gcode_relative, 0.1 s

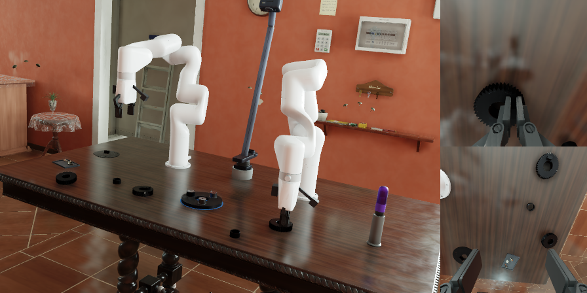R 400 -400 291, 1 1 -100, 99 15 1, 89. L 480 397 45, -1 0 -100, 99 17 -1, 8. Camera 1950 877 649, -86 -45 -23, -48 88 9

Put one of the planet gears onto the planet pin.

T2 G91 G1 X0.6 Y-2.3 Z11.4 A-0.1 B-0.2 C0.5 S0.0
